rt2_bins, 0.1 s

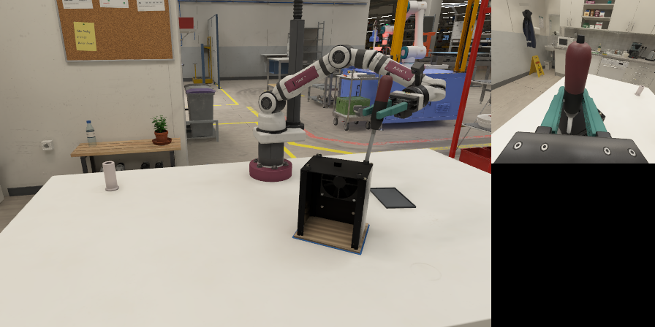R 462 132 331, 33 -93 -16, -94 -34 2, 31. Camera 1206 -345 497, -92 19 -34, 20 98 -1

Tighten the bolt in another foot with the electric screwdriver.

0 129 126 127 133 129 128 255
